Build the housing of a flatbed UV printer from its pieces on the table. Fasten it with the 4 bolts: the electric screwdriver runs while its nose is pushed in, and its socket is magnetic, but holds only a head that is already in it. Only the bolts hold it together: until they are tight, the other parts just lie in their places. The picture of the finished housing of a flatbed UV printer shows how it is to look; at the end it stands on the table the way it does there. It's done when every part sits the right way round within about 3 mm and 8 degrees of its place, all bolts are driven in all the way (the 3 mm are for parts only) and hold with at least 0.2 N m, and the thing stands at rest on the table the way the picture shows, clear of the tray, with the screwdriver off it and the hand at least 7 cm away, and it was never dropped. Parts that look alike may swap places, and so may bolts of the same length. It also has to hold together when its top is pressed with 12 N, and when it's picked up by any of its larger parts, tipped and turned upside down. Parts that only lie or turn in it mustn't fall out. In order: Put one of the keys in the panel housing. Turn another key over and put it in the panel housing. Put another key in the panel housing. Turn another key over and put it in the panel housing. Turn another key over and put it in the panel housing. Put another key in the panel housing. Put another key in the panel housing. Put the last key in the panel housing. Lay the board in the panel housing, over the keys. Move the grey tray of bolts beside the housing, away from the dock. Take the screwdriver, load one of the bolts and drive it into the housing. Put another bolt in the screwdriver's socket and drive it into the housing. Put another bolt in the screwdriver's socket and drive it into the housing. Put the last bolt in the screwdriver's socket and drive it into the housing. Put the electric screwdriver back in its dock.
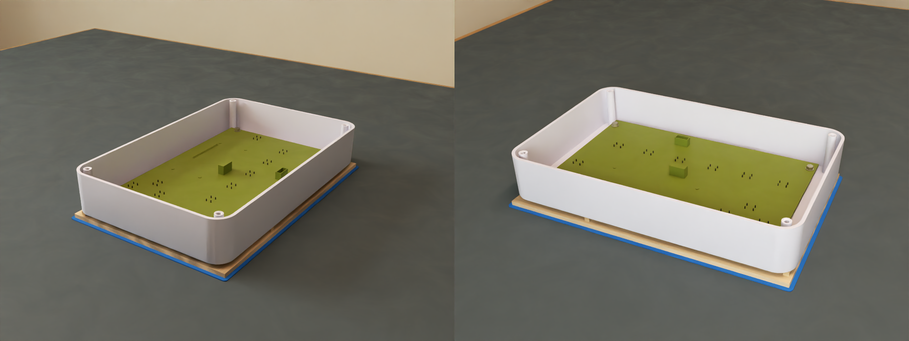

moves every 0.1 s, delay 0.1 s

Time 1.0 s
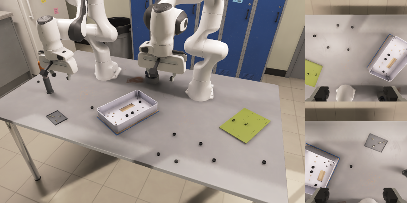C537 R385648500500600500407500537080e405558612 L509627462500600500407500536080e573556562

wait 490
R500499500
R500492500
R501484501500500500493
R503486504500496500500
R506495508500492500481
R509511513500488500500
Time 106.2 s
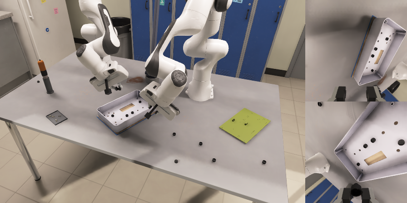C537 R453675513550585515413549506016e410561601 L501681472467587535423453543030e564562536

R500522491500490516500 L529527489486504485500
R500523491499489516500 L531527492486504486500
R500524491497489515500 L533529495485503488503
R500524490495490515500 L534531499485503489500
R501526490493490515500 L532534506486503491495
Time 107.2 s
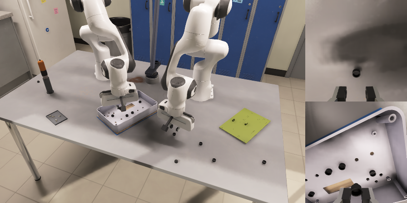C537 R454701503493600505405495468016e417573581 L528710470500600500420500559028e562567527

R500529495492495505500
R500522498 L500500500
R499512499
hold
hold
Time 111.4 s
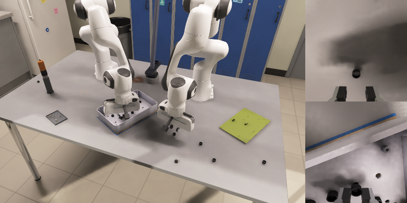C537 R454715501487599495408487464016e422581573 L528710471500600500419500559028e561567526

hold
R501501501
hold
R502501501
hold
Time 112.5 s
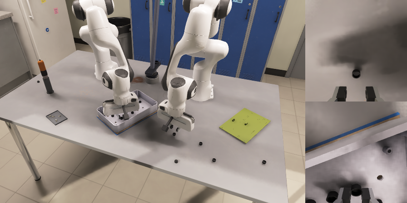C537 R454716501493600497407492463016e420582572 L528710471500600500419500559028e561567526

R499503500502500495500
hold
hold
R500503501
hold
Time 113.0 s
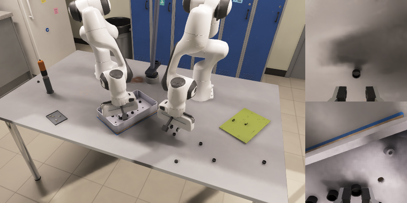C537 R454716501500600500407500463016e416582571 L528710471500600500419500559028e561567526

hold
hold
hold
R500503501500500500515
R500503501500500500506
hold
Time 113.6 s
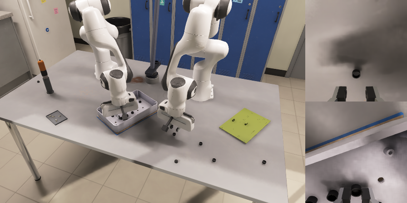C537 R454716501500600500407500463017e416582571 L528710471500600500419500559028e561567526

hold
R500498499
R500493500
R499490500500500500478
R500493500
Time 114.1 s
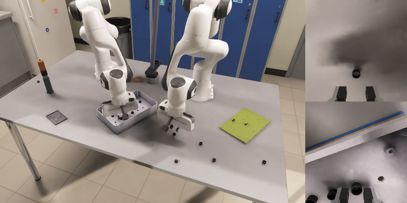C537 R454715501500600500407500463015e416582571 L528710471500600500419500559028e561567526

R500498500
hold
hold
R500502499
R500503499
R501503499
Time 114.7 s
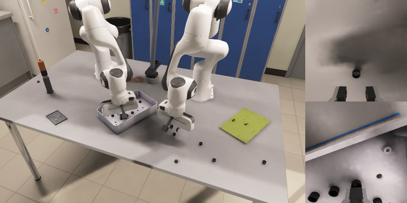C537 R454714501500600500407500463000e416581572 L528710471500600500419500559028e561567526

R502502500
R501501502
R499501502
R497501501
R497502499
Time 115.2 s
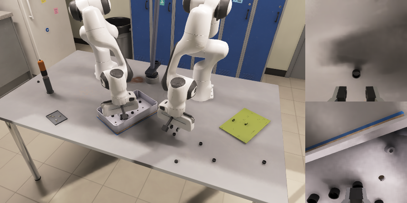C537 R454715501500600500407500463000e416582572 L528710471500600500419500559028e561567526

R498503499
R499504498
R500505499
hold
R499506500
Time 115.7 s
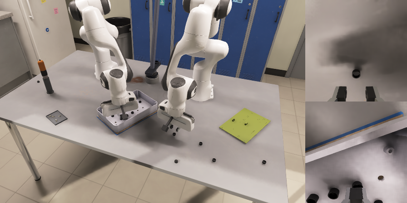C537 R454715501500600500407500463000e416582572 L528710471500600500419500559028e561567526

hold
R498505500
hold
hold
hold
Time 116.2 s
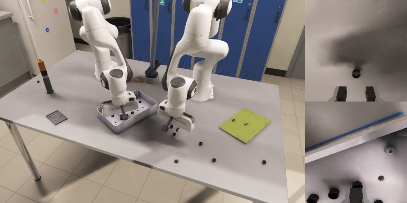C537 R454715501500600500407500463000e416582572 L528710471500600500419500559028e561567526

hold
R499505500
hold
hold
hold
hold
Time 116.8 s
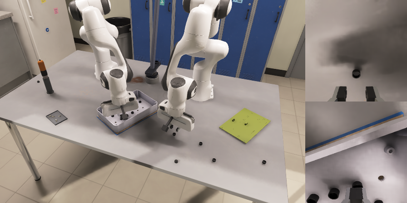C537 R454715501500600500407500463000e416582572 L528710471500600500419500559028e561567526

hold
hold
R499505500500500500521
hold
hold
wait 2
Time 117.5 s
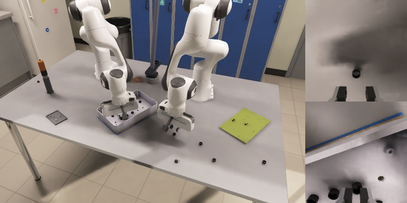C537 R454716501500600500407500463019e416582571 L528710471500600500419500559028e561567526

R500498500
R500493501500500499479
R500492500
R500496500500500500500
hold
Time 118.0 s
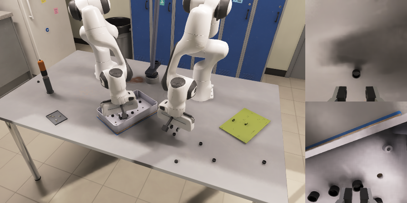C537 R454714501500600500407500463004e415581572 L528710471500600500419500559028e561567526

hold
R500501499
R500502498
R500503499
R501503500
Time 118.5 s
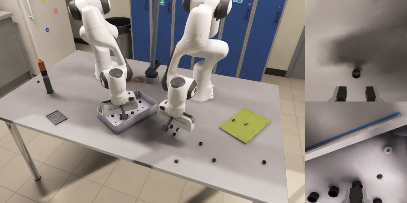C537 R454715501500600500407500463000e416581572 L528710471500600500419500559028e561567526

R501502501
R500501502
R498501501
R497502500
R498502498
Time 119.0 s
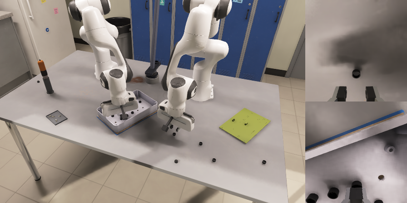C537 R454716501500600500407500463000e416582572 L528710471500600500419500559028e561567526

R501502498
hold
R502502500
R502502501
R501502502
hold
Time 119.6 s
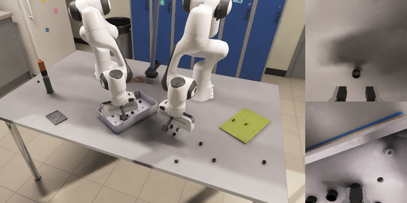C537 R454716501500600500407500463000e416582571 L528710471500600500419500559028e561567526

R499502501
R499502500
hold
hold
R500502500
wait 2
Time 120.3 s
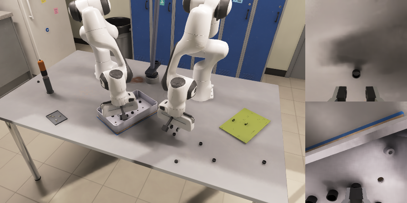C537 R454716501500600500407500463000e416582571 L528710471500600500419500559028e561567526

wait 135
L500501500500500500503
L500509500
L500517500500500500495
L501519501
L501515501
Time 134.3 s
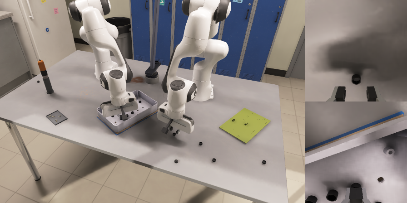C537 R454716501500600500407500463000e416582571 L528715471500600500420500559026e560569523

L501509501
L500506500
hold
hold
hold
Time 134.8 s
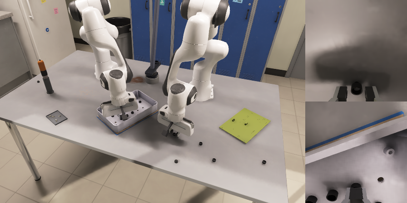C537 R454716501500600500407500463000e416582571 L528719471500600500419500559026e558572519

L500500501500500500474
hold
L500500500
hold
hold
hold
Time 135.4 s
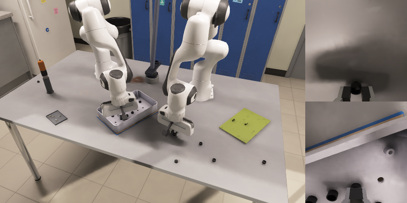C537 R454716501500600500407500463000e416582571 L528719471500600500419500559016e558572519

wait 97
L500499500
R499493500 L500492500
R497482498 L499482501
R489470489500499500500 L492474507500498499500
R479467480500498500514 L484473516500496498500
R467468475500495500506 L475474524499495497500
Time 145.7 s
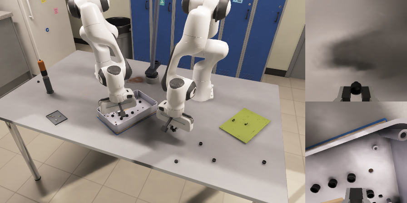C537 R451708498500600500407500462000e414579574 L526711473500600500418500558016e560568525

R460471476501492500507 L470477530499495497500
R456474478500489500500 L467481533500495498500
R454477481500488500497 L466485534500494498500
R453481485500487500500 L465488535500494498500
R451483488500486500500 L464490535499495497500
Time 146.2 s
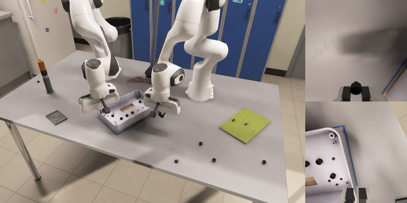C537 R429694486500600500416500446008e405575579 L510700489505600498412505548016e559562541

R449484493500485500500 L464492535499495498500
R447485498500485500503 L463494535499495498500
R448487502500484500500 L464499536500495498500
R448488503500484500500 L465503536500495498500
R448489505500484500500 L465508534499494498500
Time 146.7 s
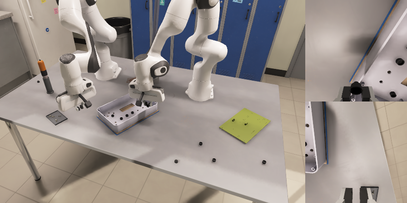C537 R402686484500600500435500424011e396572584 L491698508510599497408511539016e555561547

R447489509500484500504 L466513532499494498500
R448489512500483500500 L474522525499496499500
R449490513500483501500 L483529516499498500500
R450491515500484501500 L492530508
R449491517500484500503 L497523503e485513485
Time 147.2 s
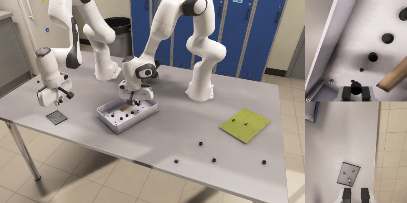C537 R375680490500600500462500407015e390569590 L477708521514599495406515531016e542567543

R450492520501483500500 L499513500
R451492521500483500500
R453492523500483500500
R453493526500484500504
R454494528500484500500
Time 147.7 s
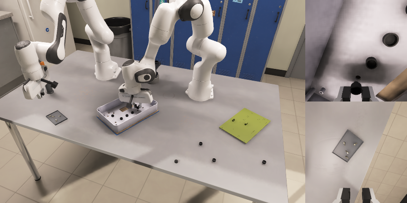C537 R349676501501600500494500400022e385567597 L477713521513599495406514531016e538570539

R454496531500483500500
R456496532500483501500
R458496532500483501503
R460496533501483500500
R459497536501484500500
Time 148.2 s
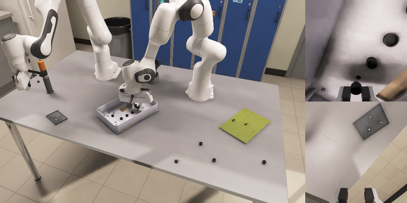C537 R326674517500600499526499403025e382565604 L477713521513599495406514531016e538570539

R460497539500484500500
R462497541500484500503
R466497542500483500500
R469498544500483500500
R470499546501484500500
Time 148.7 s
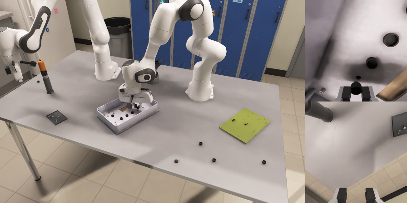C537 R306672538501600499555499416028e380564611 L477713521513599495406514531016e538570539

R470500547501484501500
R473502548500484500500
R476502549500485500500
R482501542500487500500
R487501536501490501500
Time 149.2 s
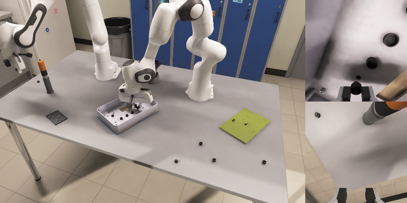C537 R292672563501600499577499436028e379562617 L477713521513599495406514531016e538570539

R489502532501491500500e498499511
R491503528501493500500e494500517 L500500500
R494504522500495500500e492501521
R497503516500496500500e493501522
R497501516500496500500e493502523
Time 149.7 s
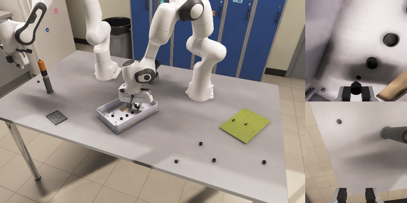C537 R287674577500600500585500448028e378562624 L477713521513599495406514531016e538570539

R497501516500496500500e494502523
R496502516500497500500e494503523
R497502517499497500500e494504524
R499505528499494499500e494507537
R501508541500492499500e495511553
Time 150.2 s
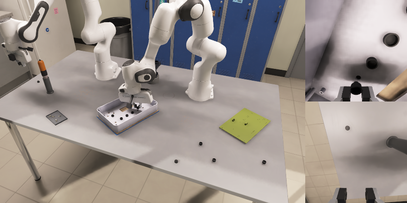C537 R286674586500600500589500454028e375564636 L477713521513599495406514531016e538570539

R504511547500493500500e500514558 L500500500
R508511545500495500500e506514552
R510513535e506513540
R508514522e502513529 L500500500
R505510509
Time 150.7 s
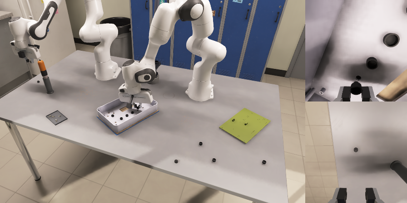C537 R289680607500600500593500463028e375570662 L477713521513599495406514531016e538570539

R502505504500500500500
hold
hold
R500500500
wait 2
R500501500
R498507501e494507508
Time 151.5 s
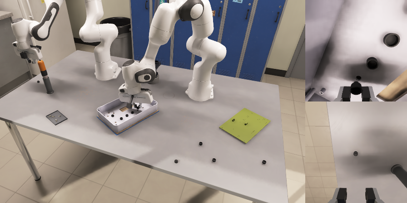C537 R290682609500600500593500463028e375572665 L477713521513599495406514531016e538570539

R495518502499500500500e486517515
R494533502499501500500e477526520
R497545501e471533519 L500500500
R501553499e470536517
R505550497500499500500e473533511
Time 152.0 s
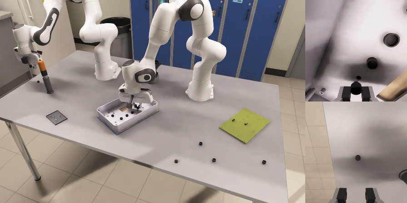C537 R288695609500600499593500462028e367582673 L477713521513599495406514531016e538570539

R506537497
R504518498e491511502
R501505499
hold
hold
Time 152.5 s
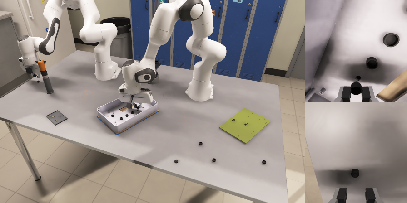C537 R290710608500600499593500463028e358592676 L477713521513599495406514531016e538570539

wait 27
L500502500
L499505500
L499505500
L500504500
L500503500
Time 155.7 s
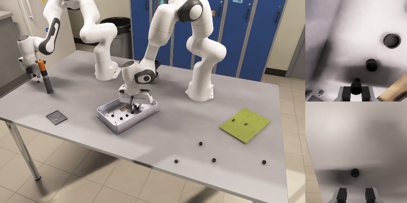C537 R290710608500600499593500463028e358592676 L477714521513599495406514531016e537571538

L500504500
L499503500
L499502500
L499502500
hold
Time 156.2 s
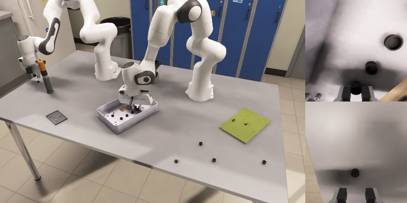C537 R290710608500600499593500463028e358592676 L476716521513599495406514531016e536572538

L499501500
L498500500
L498500501
hold
L499500501
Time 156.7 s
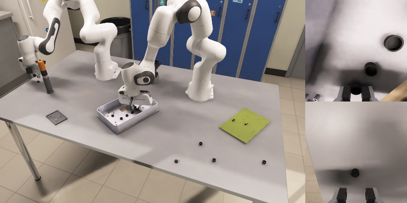C537 R290710608500600499593500463028e358592676 L476716521513599495406514531016e535573537

L499500500501500502500
L500501500502500504500
L501501500502500506500
L501501500502500507500
L501501500502500506500
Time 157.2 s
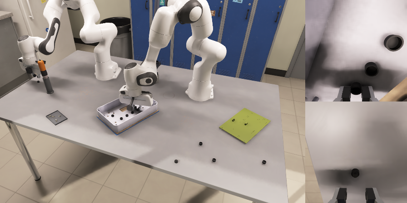C537 R290710608500600499593500463028e358592676 L476716521507600497405507531016e536572536

L501501500502500505500
L501502500501500504500
L501501500501500502500
hold
hold
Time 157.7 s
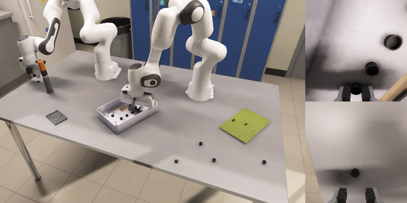C537 R290710608500600499593500463028e358592676 L477717521500600500405500531016e537572535

hold
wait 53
R500505501501500500494
R500514501
R500519500500500500493
R499517500
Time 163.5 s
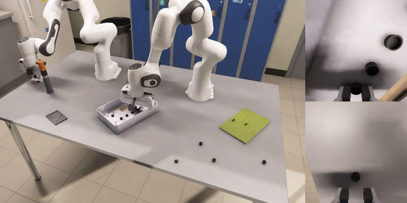C537 R290714609500600500593500463021e357593675 L477717521500600500405500531016e537573535

R499511501500500500500
R500507500
R500504500
hold
hold
